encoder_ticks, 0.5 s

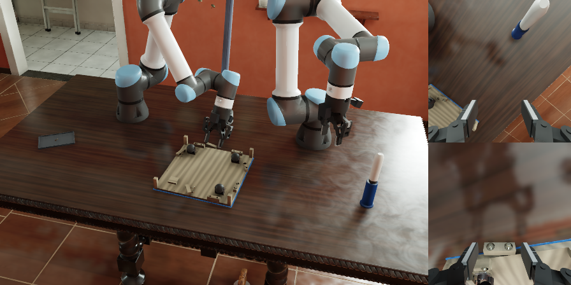R joints 67 19 127 147 116 88, 210 13 27, 41 -16 -90, 36 93 0, 62. L joints -26 -13 109 96 90 -76, 469 469 296, -1 0 -100, 77 64 -1, 63. Camera 1724 401 1075, -80 -20 -56, -25 97 1
2813,2260,3497,3715,3368,3053,62,1754,1896,3292,3138,3073,1183,63

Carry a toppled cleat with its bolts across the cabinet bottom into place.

2813,2260,3497,3715,3368,3053,34,1754,1896,3292,3138,3073,1183,63
